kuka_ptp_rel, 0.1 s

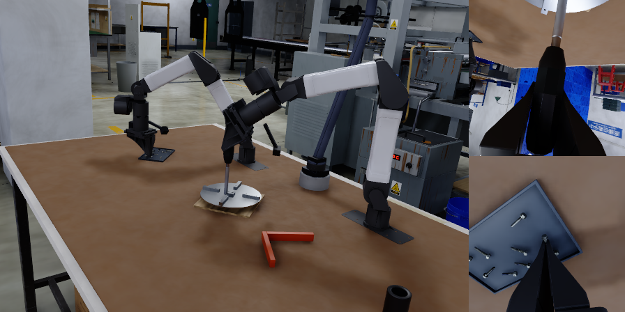R joints -34 32 88 60 90 33, 375 -488 15, 0 0 -100, 92 38 0, 1. L joints 49 0 107 20 91 1, 350 -30 174, 54 -59 -60, 74 67 0, 29. Camera 1032 922 531, -57 -76 -31, -81 58 6

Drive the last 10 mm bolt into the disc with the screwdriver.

R: GRIP(0.0)
L: GRIP(18.6)
